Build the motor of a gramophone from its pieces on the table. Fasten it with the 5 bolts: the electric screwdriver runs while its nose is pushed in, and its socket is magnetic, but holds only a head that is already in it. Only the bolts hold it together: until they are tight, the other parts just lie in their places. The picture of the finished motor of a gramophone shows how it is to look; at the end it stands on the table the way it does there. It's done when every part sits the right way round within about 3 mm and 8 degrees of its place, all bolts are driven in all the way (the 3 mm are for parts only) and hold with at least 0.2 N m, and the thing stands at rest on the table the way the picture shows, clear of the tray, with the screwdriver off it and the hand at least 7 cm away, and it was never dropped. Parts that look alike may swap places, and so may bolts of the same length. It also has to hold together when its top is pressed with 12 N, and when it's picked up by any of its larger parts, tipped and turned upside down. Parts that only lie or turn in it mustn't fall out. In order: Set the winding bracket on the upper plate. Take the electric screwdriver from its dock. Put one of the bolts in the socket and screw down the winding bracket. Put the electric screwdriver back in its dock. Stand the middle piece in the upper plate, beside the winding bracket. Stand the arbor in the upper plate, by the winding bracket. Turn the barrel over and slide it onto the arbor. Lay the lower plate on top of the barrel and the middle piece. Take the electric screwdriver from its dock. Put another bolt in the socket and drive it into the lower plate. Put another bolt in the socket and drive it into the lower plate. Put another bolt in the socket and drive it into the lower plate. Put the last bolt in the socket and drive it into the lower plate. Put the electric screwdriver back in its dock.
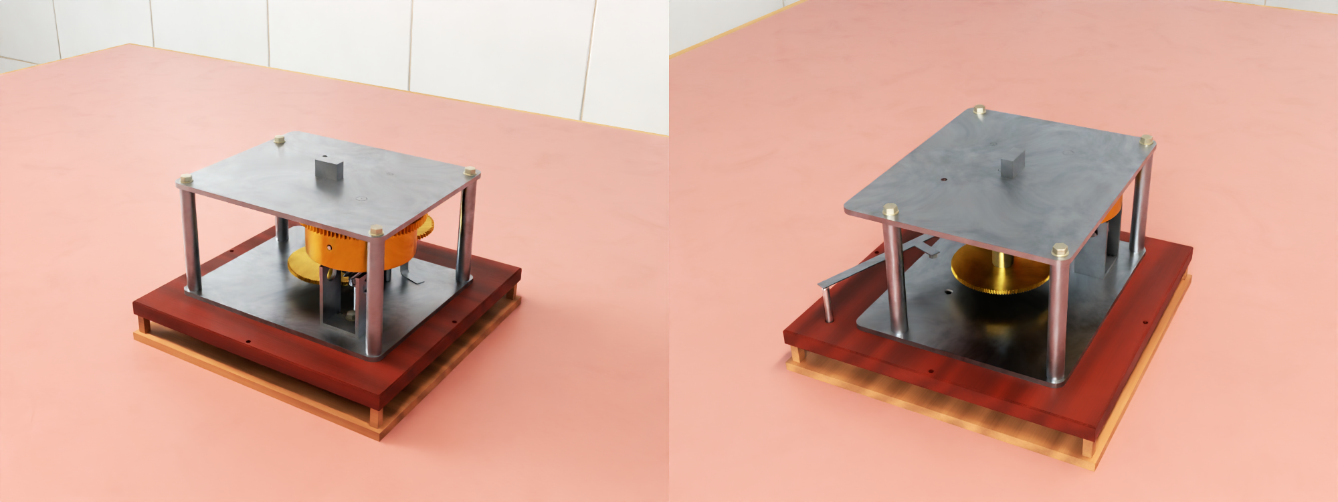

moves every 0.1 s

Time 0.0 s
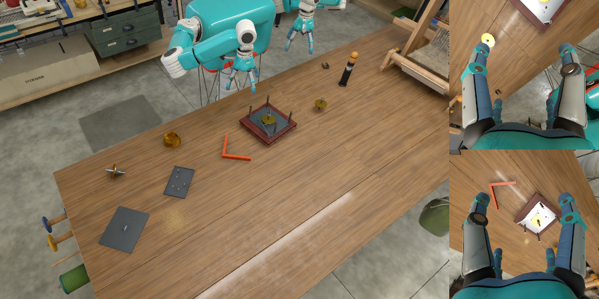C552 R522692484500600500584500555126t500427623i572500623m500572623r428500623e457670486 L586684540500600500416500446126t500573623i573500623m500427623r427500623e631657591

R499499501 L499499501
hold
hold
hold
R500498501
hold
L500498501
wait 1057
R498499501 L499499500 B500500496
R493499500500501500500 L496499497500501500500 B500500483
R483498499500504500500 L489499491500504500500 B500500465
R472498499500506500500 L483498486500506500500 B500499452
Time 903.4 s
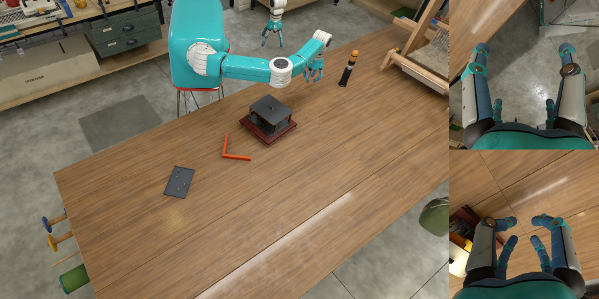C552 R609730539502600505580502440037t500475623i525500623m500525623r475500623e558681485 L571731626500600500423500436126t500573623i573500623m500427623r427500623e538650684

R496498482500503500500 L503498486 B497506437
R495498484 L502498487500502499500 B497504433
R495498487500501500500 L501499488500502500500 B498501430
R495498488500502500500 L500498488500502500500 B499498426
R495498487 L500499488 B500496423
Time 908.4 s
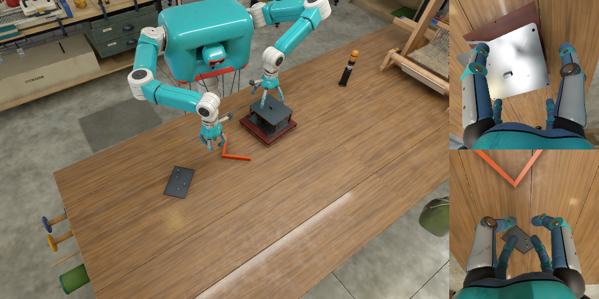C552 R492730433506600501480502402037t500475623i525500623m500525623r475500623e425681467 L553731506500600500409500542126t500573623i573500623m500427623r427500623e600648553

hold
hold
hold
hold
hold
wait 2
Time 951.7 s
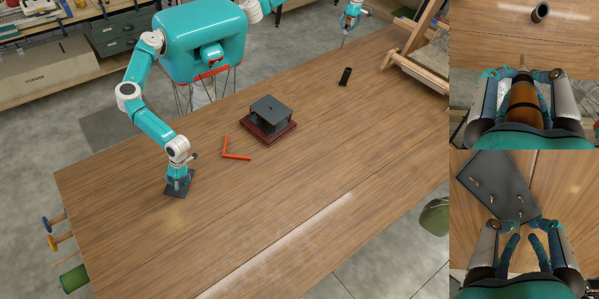C552 R456756402489599489501489401025t500481623i519500623m500519623r482500623e411690459 L665703609500600500490500401028t500520622i522500622m500479622r481500622e603660646

Lt502479488i467501478m509531480r518501491
Lt502479488i467501478m509531480r518501491
Lt502479488i467501478m509531480r518501491
Lt502479488i467501478m509531480r518501491
Lt502479488i467501478m509531480r518501491
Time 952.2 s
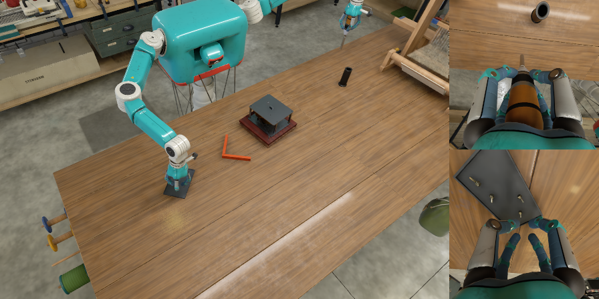C552 R456756402489599489501489401025t500481623i519500623m500519623r482500623e411690459 L665703609500600500490500401028t500520622i522500622m500479622r481500622e603660646

Lt502479488i467501478m509531480r518501491
Lt502479488i467501478m509531480r518501491
Lt502479488i467501478m509531480r518501491
Lt502479488i467501478m509531480r518501491
Lt502479488i467501478m509531480r518501491
Lt502479488i467501478m509531480r518501491
Lt502479488i467501478m509531480r518501491
Lt502479488i467501478m509531480r518501491
Lt502479488i467501478m509531480r518501491
Lt502479488i467501478m509531480r518501491
Lt502479488i467501478m509531480r518501491
Lt502479488i467501478m509531480r518501491
Lt502479488m509531480r518501491
Lt502479488m509531480r518501491
Lt502479488m509531480r518501491
Lt502479488m509531480r518501491
Lt502479488m509531480r518501491
Lt502479488m509531480r518501491
Lt502479488m509531480r518501491
Lt502479488m509531480r518501491
Lt502479488m509531480r518501491
Lt502479488m509531480r518501491
Lt502479488m509531480r518501491
Lt502479488m509531480r518501491
Lt502479488m509531480r518501491
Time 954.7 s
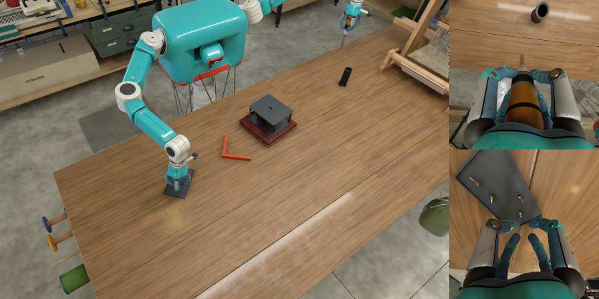C552 R456756402489599489501489401025t500481623i519500623m500519623r482500623e411690459 L665703609500600500490500401028t500520622i522500622m500479622r481500622e603660646

Lt502479488m509531480r518501491
Lt502479488m509531480r518501491
Lt502479488m509531480
Lt502479488m509531480
Lt502479488m509531480
Lt502479488m509531480
Lt502479488m509531480
Lt502479488m509531480
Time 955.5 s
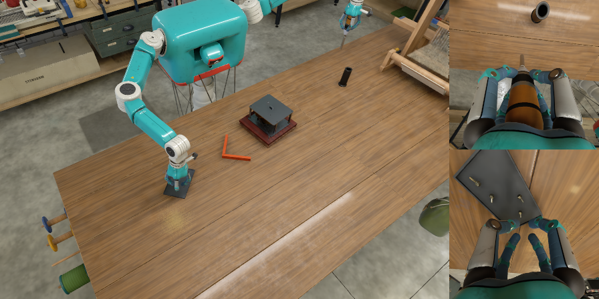C552 R456756402489599489501489401025t500481623i519500623m500519623r482500623e411690459 L665703609500600500490500401028t500520622i522500622m500479622r481500622e603660646

Lt502479488m509531480
Lt502479488m509531480
Lt502479488m509531480
Lt502479488m509531480
Lt502479488m509531480
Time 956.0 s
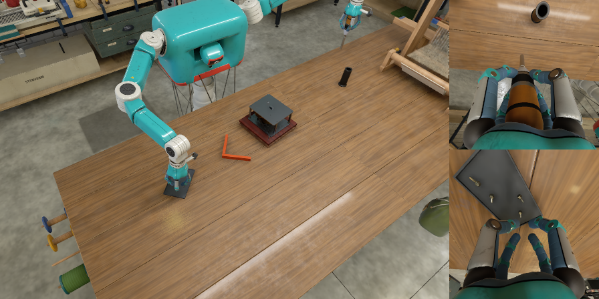C552 R456756402489599489501489401025t500481623i519500623m500519623r482500623e411690459 L665703609500600500490500401028t500520622i522500622m500479622r481500622e603660646

Lt502479488m509531480
R498500501 Lt502479488m509531480
R496507501 Lt502479488m509531480
R493514500499498500500 Lt502479488m509531480
R492520499 Lt502479488m509531480
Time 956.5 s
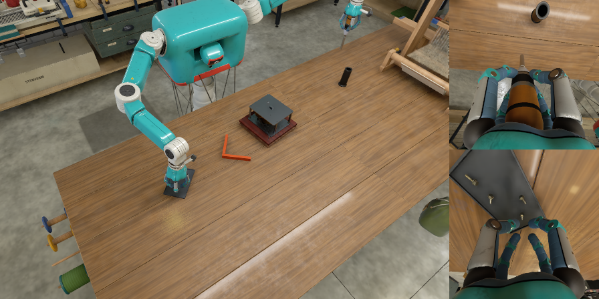C552 R454761402490599488503488401025t500481623i519500623m500519623r482500623e410692459 L665703609500600500490500401028t500520622i522500622m500479622r481500622e603660646

R493520499500498500500 Lt502479488m509531480
R496515499 Lt502479488m509531480
R498509500 Lt502479488m509531480
R498503500 Lt502479488m509531480
Lt502479488m509531480
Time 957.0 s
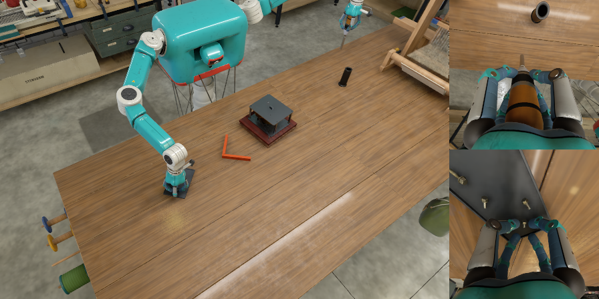C552 R452768402490599488504489401025t500481623i519500623m500519623r482500623e410696459 L665703609500600500490500401028t500520622i522500622m500479622r481500622e603660646

Lt502479488m509531480
Lt502479488m509531480
Lt502479488m509531480
Lt502479488m509531480
Lt502479488m509531480
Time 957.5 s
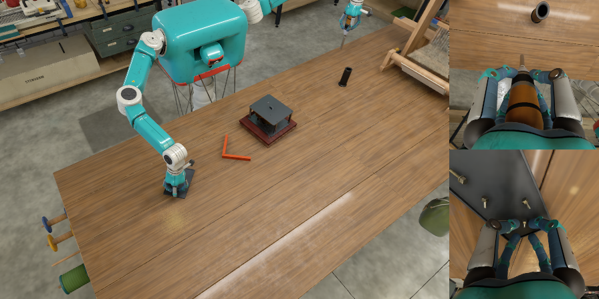C552 R452767402490599488504489401025t500481623i519500623m500519623r482500623e410696459 L665703609500600500490500401028t500520622i522500622m500479622r481500622e603660646

Lt502479488m509531480
Lt502479488m509531480
Lt502479488m509531480
Lt502479488m509531480
Lt502479488m509531480
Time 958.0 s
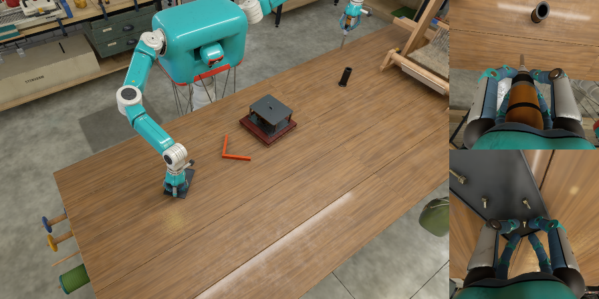C552 R452767402490599488504489401025t500481623i519500623m500519623r482500623e410696459 L665703609500600500490500401028t500520622i522500622m500479622r481500622e603660646

Lt502479488m509531480
Lt502479488m509531480
Lt502479488m509531480
Lt502479488m509531480
Lt502479488m509531480
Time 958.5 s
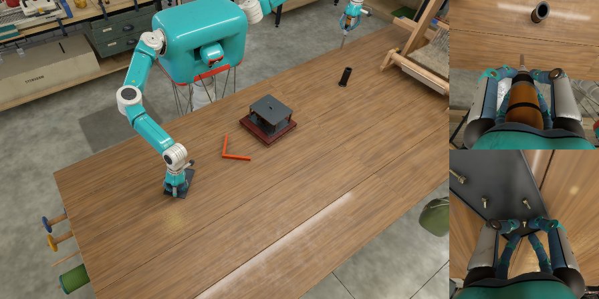C552 R452767402490599488504489401025t500481623i519500623m500519623r482500623e410696459 L665703609500600500490500401028t500520622i522500622m500479622r481500622e603660646

Lt502479488m509531480
Lt502479488m509531480
Lt502479488m509531480
Lt502479488m509531480
Lt502479488m509531480
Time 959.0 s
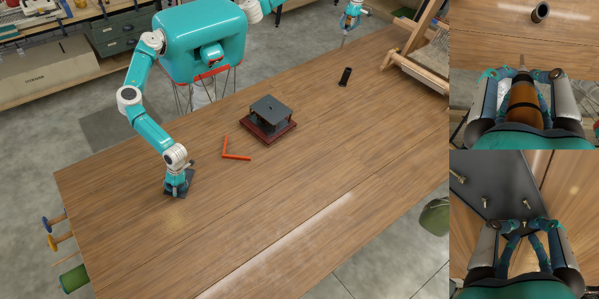C552 R452767402490599488504489401025t500481623i519500623m500519623r482500623e410696459 L665703609500600500490500401028t500520622i522500622m500479622r481500622e603660646

R500499500 Lt502479488m509531480
R500500500 Lt502479488i467500479m509531480
R500500500 Lt502479488m509531480
R499501500 Lt502479488m509531480
Rt500504500i495500500m500495500r505500500 Lt502479488m509531480
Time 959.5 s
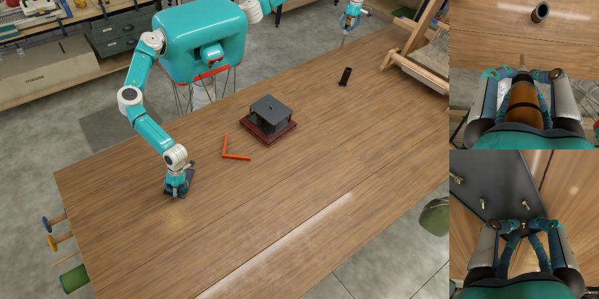C552 R452768401490599488504488401024t500481623i519500623m500519623r482500623e411696459 L665703609500600500490500401028t500520622i522500622m500479622r481500622e603660646

Lt502479488m509531480
Rt500504500i495500500m500495500r505500500 Lt502479488m509531480
R499500501t500504500i495500500m500494500r505500500 Lt502479488m509531480
Rt500504500i495500500m500494500r505500500 Lt502479488m509531480
R499500500t500504501i495500500m500494500r505500500 Lt502479488m509531480
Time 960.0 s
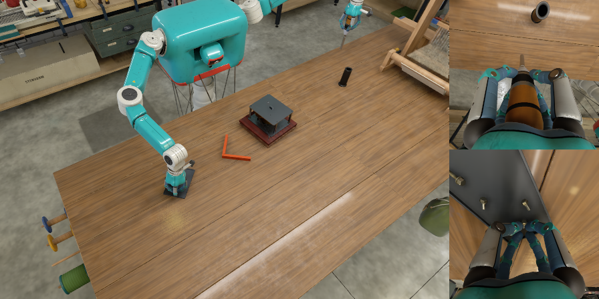C552 R452768401490599488504489401009t500488623i511500623m500511624r489500623e411696459 L665703609500600500490500401028t500520622i522500622m500479622r481500622e603660646

Rt500504500i495500500m500494499r506500499 Lt502479488m509531480
R499501500t500504500i495500500m500494499r506500499 Lt502479488m509531480
Rt500504500i495500500m500494499r506500500 Lt502479488m509531480
R499500500t500504500i495500500 Lt502479488m509531480
Rt500505500m500495499r505500499 Lt502479488m509531480
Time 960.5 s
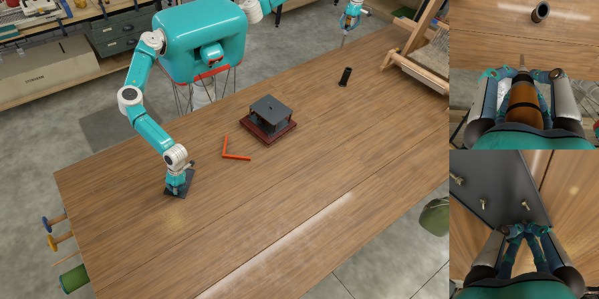C552 R452768401490599488504488401002t500492624i507500624m500508625r492500625e411696459 L665703609500600500490500401028t500520622i522500622m500479622r481500622e603660646

Rt500506497i491500496m500490495r510500495 Lt502479488m509531480
Rt500515490i478500485m500476484r524500484 Lt502479488m509531480
Rt500523483i467500473m500465472r535500472 Lt502479488m509531480
Rt500524482i466500470m500464468r536500468 Lt502479488m509531480
Lt502479488m509531480
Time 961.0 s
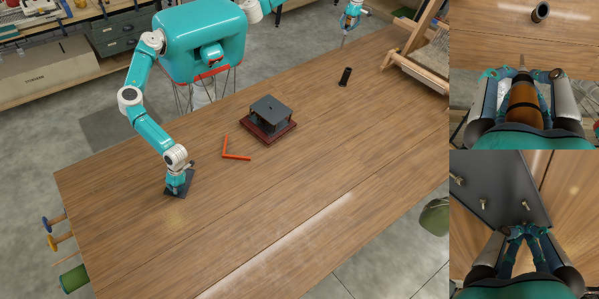C552 R452768401490599488504488401000t500495623i505500623m500506624r495500624e411696459 L665703609500600500490500401028t500520622i522500622m500479622r481500622e603660646

Lt502479488m509531480
Lt502479488m509531480
Lt502479488m509531480
Lt502479488m509531480
Lt502479488m509531480
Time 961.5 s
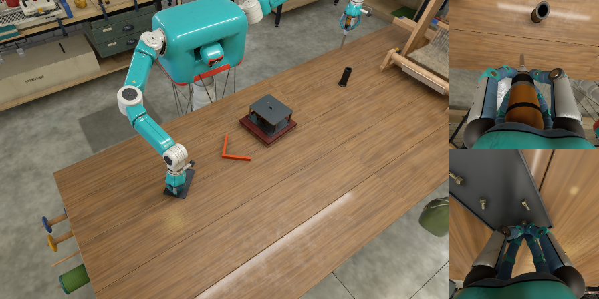C552 R452768401490599488504488401000t500495623i505500623m500506624r495500624e411696459 L665703609500600500490500401028t500520622i522500622m500479622r481500622e603660646

Lt502479488m509531480
Lt502479488m509531480
Lt502479488m509531480
Lt502479488m509531480
Lt502479488m509531480
